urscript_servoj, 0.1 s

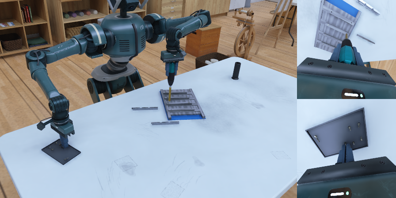R joints 61 84 -77 83 -91 73 79, 387 -559 775, 1 0 -100, -98 -19 -1, 2. L joints 111 24 -99 105 -71 85 -122, 403 46 967, 1 0 -100, -35 -94 0, 33. Torso joints 316. Base. Camera 1356 -873 1575, -67 54 -50, 62 79 3
servoj([1.0610, 1.4586, -1.3511, 1.4504, -1.5939, 1.2756, 1.3730]) # right
rq_move(251) # right
servoj([1.9364, 0.4163, -1.7236, 1.8280, -1.2460, 1.4865, -2.1258]) # left
rq_move(177) # left
set_torso([0.316])
set_base([0.000, 0.000, 0.0000])

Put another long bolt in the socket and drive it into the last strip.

servoj([1.0582, 1.4563, -1.3534, 1.4477, -1.5930, 1.2704, 1.3715]) # right
rq_move(254) # right
servoj([1.9340, 0.4136, -1.7241, 1.8258, -1.2480, 1.4847, -2.1247]) # left
rq_move(254) # left
